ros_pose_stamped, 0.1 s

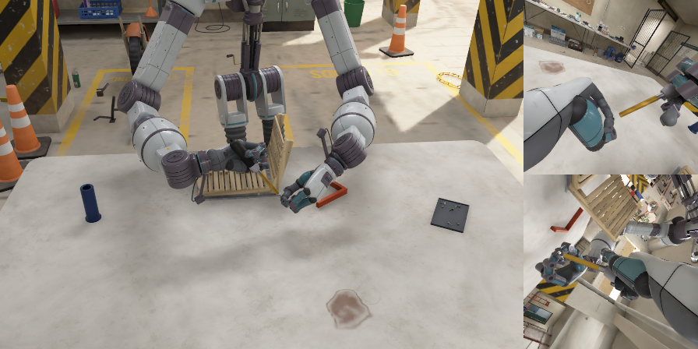R 647 -270 248, 73 65 18, -67 74 4, 0, tips 85 117 98, 31 59 101, 7 49 87. L 649 -228 89, -42 -71 -57, -87 49 5, 0, tips 24 -49 134, 28 -65 136, 9 -54 90. Base. Camera 1711 -815 966, -75 37 -54, 44 90 0
right_pose: {position: {x: 0.6475, y: -0.2704, z: 0.2481}, orientation: {x: -0.215, y: 0.604, z: 0.289, w: 0.711}}
right_gripper: {position: 0.0000}
right_thumb: {thumb_x: 0.0853, thumb_y: 0.1170, thumb_z: 0.0975}
right_index: {index_x: 0.0313, index_y: 0.0587, index_z: 0.1007}
right_middle: {middle_x: 0.0068, middle_y: 0.0489, middle_z: 0.0868}
left_pose: {position: {x: 0.6488, y: -0.2275, z: 0.0894}, orientation: {x: 0.458, y: -0.757, z: 0.218, w: 0.412}}
left_gripper: {position: 0.0000}
left_thumb: {thumb_x: 0.0241, thumb_y: -0.0492, thumb_z: 0.1336}
left_index: {index_x: 0.0277, index_y: -0.0654, index_z: 0.1358}
left_middle: {middle_x: 0.0090, middle_y: -0.0539, middle_z: 0.0902}
base: {forward: 0.0000, left: 0.0000, turn_left: 0.000}

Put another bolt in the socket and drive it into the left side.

right_pose: {position: {x: 0.6474, y: -0.2703, z: 0.2482}, orientation: {x: -0.216, y: 0.606, z: 0.288, w: 0.709}}
right_thumb: {thumb_x: 0.0833, thumb_y: 0.1176, thumb_z: 0.0983}
right_index: {index_x: 0.0315, index_y: 0.0581, index_z: 0.0968}
right_middle: {middle_x: 0.0074, middle_y: 0.0511, middle_z: 0.0809}
left_pose: {position: {x: 0.6481, y: -0.2276, z: 0.0903}, orientation: {x: 0.455, y: -0.750, z: 0.222, w: 0.425}}
left_gripper: {position: 0.0001}
left_thumb: {thumb_x: 0.0246, thumb_y: -0.0522, thumb_z: 0.1321}
left_index: {index_x: 0.0282, index_y: -0.0624, index_z: 0.1344}
left_middle: {middle_x: 0.0089, middle_y: -0.0540, middle_z: 0.0896}
base: {forward: 0.0001, left: 0.0000, turn_left: 0.000}
